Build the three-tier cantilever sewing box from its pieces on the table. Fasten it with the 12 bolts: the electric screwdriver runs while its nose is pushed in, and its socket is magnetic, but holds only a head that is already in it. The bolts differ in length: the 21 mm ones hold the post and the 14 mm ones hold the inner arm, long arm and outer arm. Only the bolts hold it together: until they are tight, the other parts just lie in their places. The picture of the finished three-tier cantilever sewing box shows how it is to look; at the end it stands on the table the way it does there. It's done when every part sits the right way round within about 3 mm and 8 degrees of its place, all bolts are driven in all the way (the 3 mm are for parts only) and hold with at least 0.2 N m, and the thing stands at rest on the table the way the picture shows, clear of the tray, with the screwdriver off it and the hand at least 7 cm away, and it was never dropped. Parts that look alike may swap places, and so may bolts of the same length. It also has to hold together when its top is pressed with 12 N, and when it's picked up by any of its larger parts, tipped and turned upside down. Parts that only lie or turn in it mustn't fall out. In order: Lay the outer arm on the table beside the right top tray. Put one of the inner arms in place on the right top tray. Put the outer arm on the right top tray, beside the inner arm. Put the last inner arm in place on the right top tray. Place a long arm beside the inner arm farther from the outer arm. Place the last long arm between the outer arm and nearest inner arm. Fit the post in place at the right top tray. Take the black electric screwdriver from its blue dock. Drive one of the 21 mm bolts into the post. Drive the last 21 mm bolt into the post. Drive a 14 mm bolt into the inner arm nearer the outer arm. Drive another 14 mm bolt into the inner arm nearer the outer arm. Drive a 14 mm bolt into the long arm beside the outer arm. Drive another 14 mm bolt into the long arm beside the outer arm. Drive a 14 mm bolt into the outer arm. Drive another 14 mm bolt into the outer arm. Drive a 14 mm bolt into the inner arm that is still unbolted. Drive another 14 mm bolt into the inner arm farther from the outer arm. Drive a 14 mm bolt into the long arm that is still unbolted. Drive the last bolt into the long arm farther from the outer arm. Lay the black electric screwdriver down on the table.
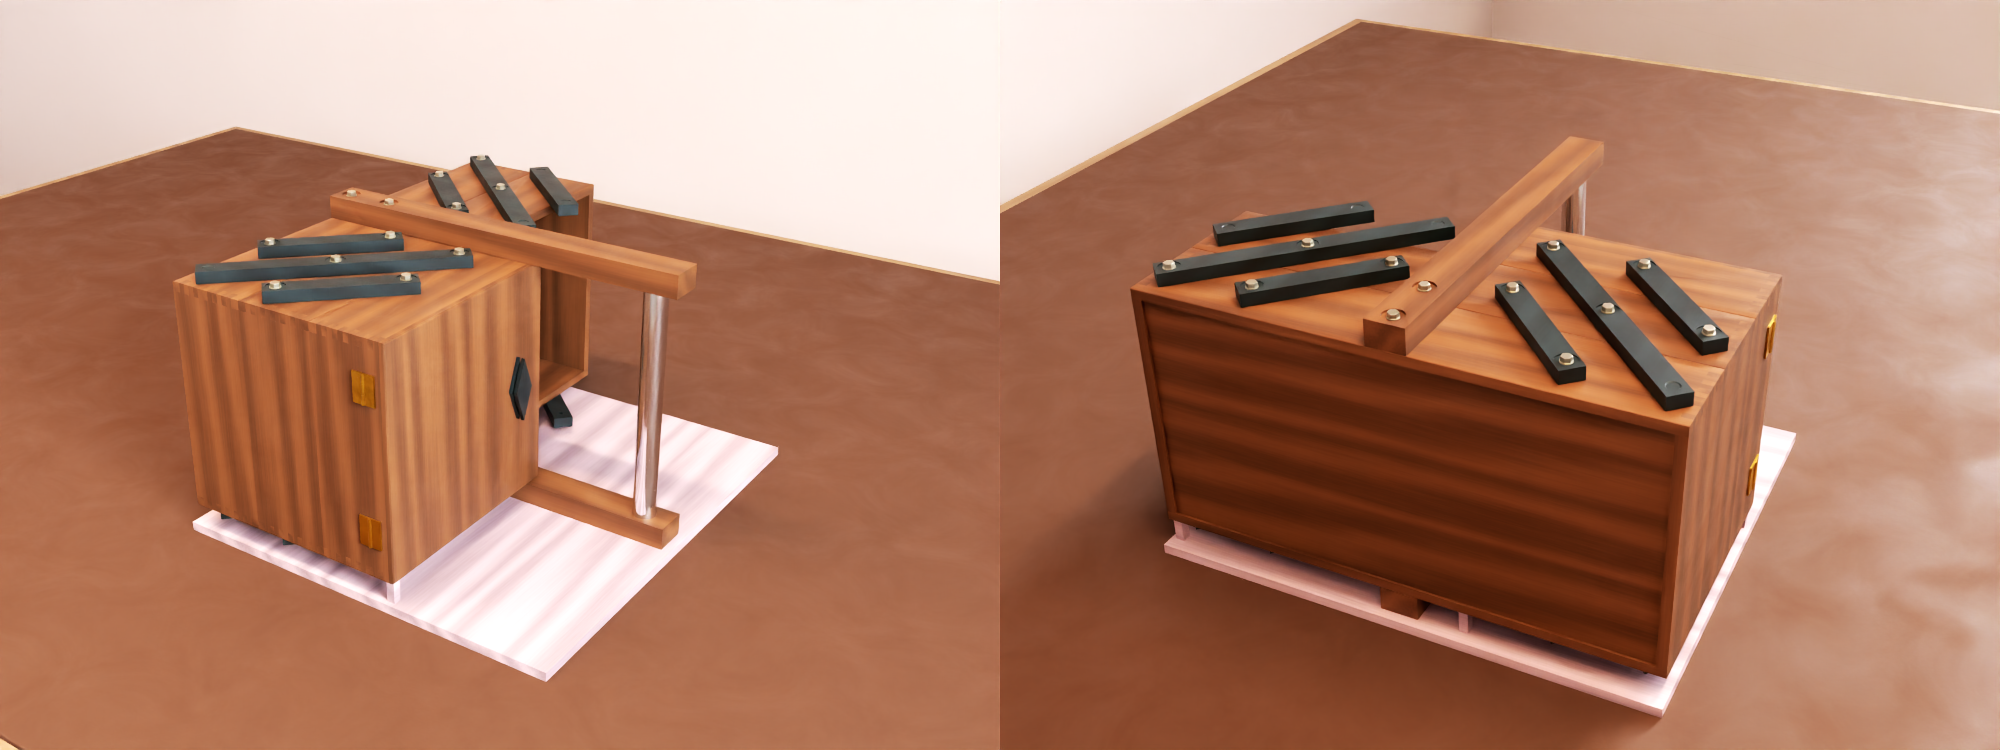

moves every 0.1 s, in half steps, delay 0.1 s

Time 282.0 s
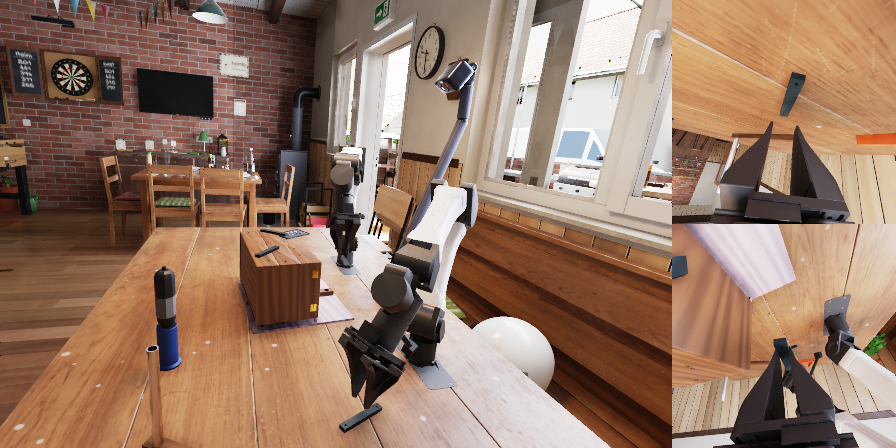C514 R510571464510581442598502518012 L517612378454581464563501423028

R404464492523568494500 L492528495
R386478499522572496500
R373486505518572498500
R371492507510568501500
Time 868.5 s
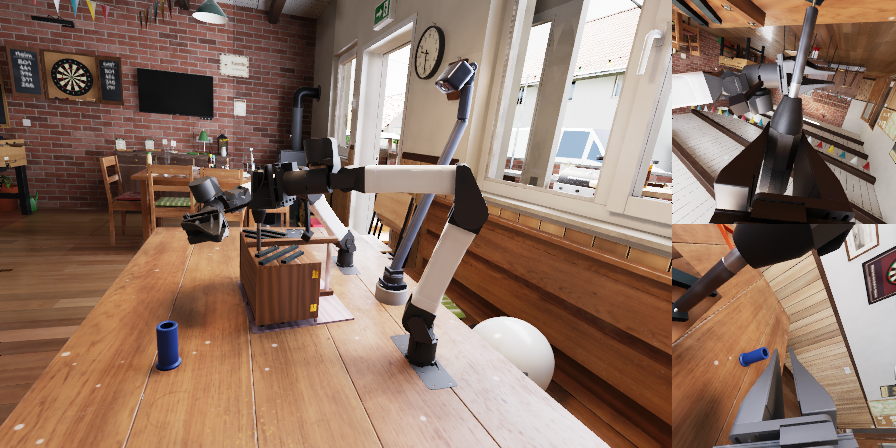C514 R437560449517517403485403481014 L450545458406522527473503404034

hold
L484434502506500525500
L482434502
L482436502
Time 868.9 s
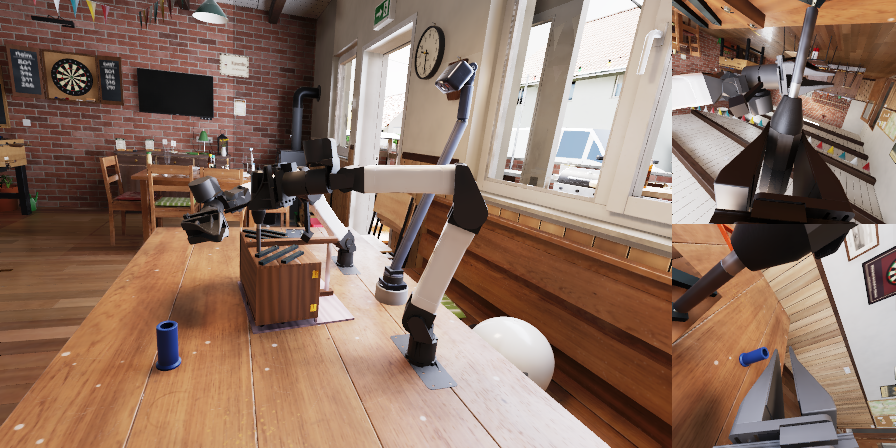C514 R437560449517517403485403481014 L450545458406522527473503404034

hold
hold
hold
hold
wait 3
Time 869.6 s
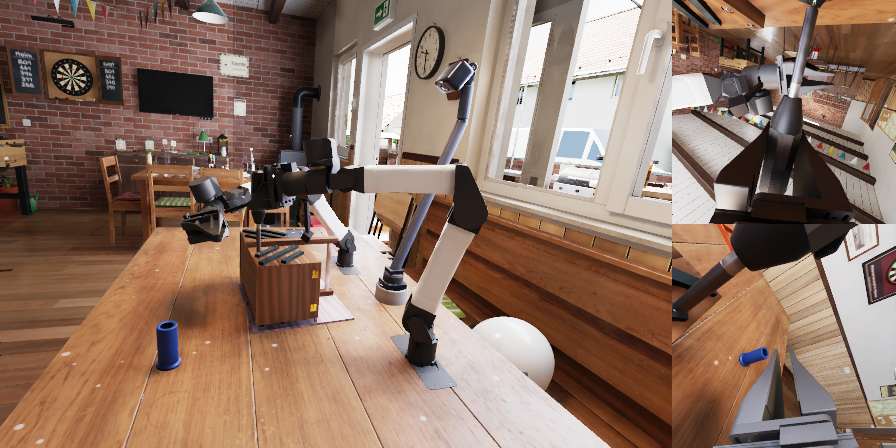C514 R437560449517517403485403481014 L450545458406522527473503404034

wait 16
L486438503504500522500
L488442503504500520500
L490448503504500519500
L490456503503500514500
L490466501501500512500
L490472501501500510500
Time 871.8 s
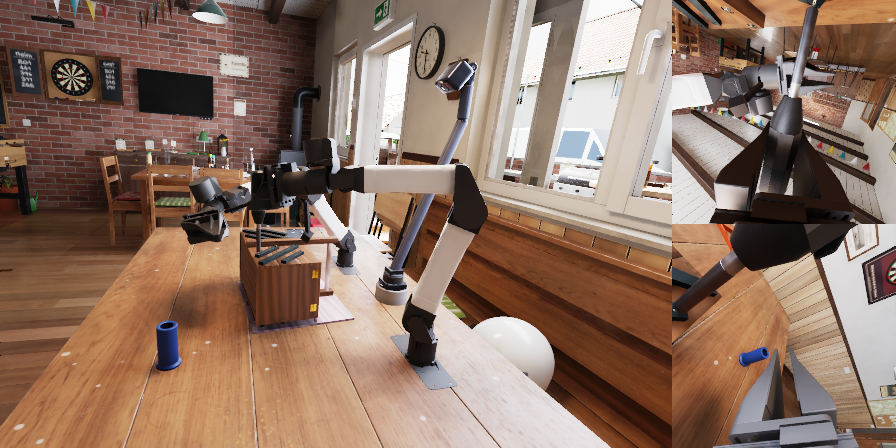C514 R437560449517517403485403481014 L450545459406522527473503404034

L488470501501500512500
L486464503503500514500
L486464503505500515500
L485464505507500515500
hold
hold
L486464503505500515500
L484464502502500516500
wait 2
L483464504505500515500
L486468503507500513500
L498478500505500507500
L506498497502500498500
L508536497497500486500
L511576495493500473500
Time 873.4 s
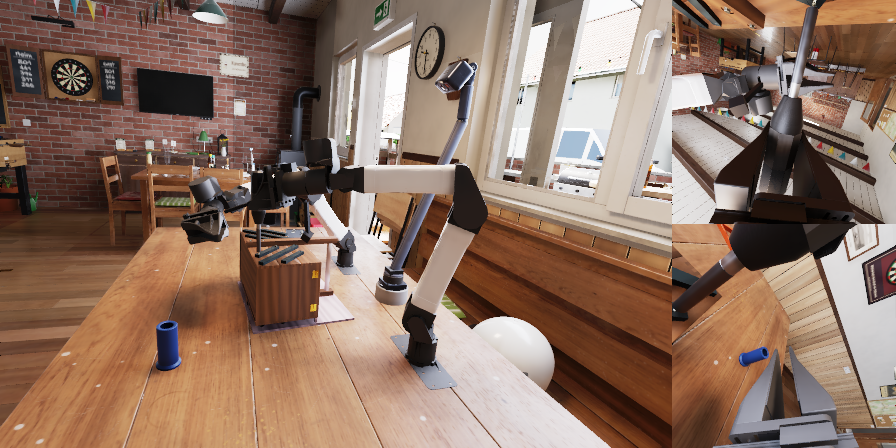C514 R437560449516517403485403481014 L450545458406523527473503404034

L517608494490498463500
L523630490488498455500
L525636490487498452500
L527634489
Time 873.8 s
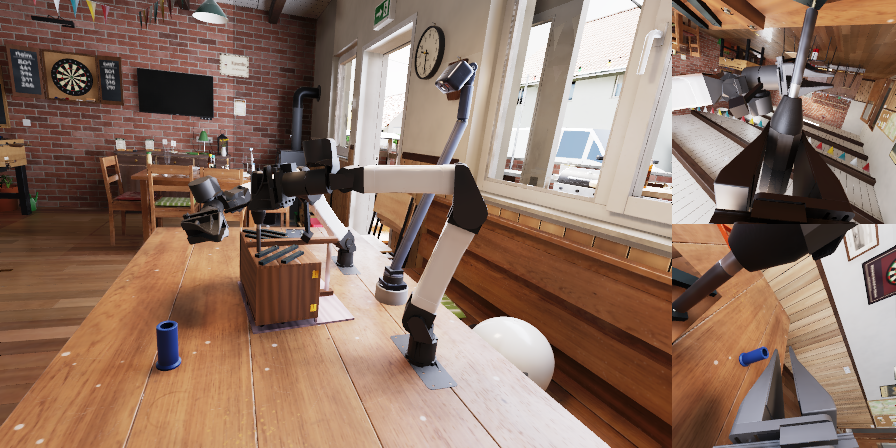C514 R437560449516517403485403481014 L450546459407524527473503404034

L527632489
hold
L527630489486500454500
L527630491
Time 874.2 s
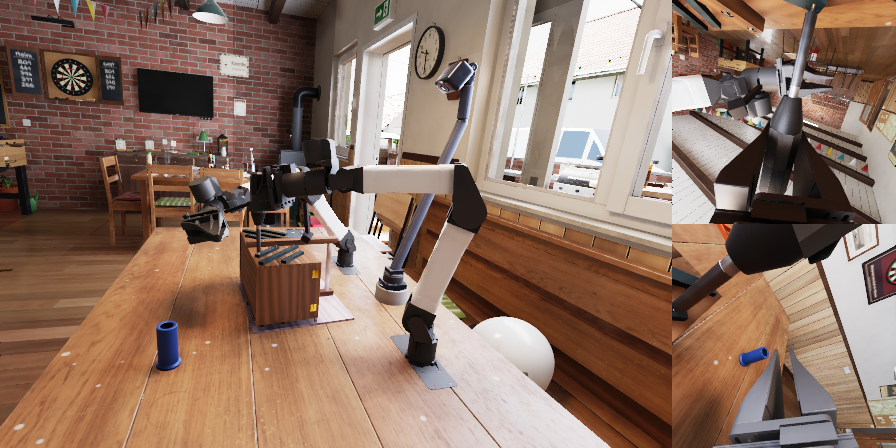C514 R437560449516517403485403481014 L450547458407525526474503404034

hold
hold
L527628493
hold
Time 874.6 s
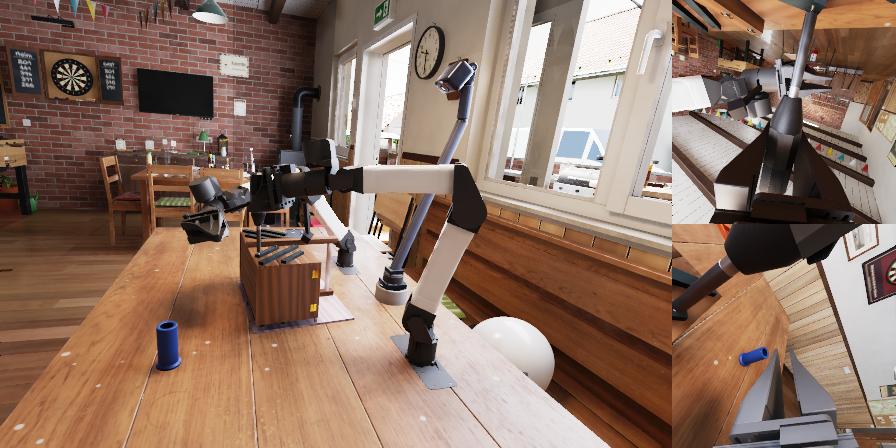C514 R437560449516517403485403481014 L450547458407525527473503404034

hold
hold
L527628491
hold
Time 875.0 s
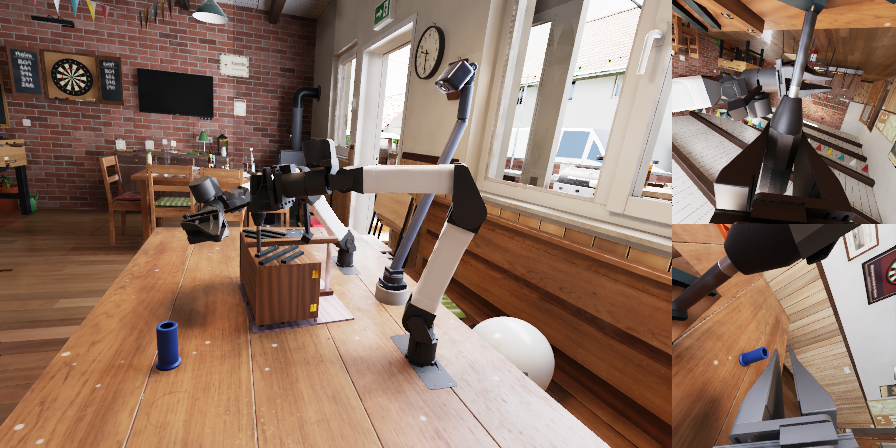C514 R437560449516517403485403481014 L450547459407525527473503404034

hold
L525626490
L523620492488500459500
L521614492490500461500
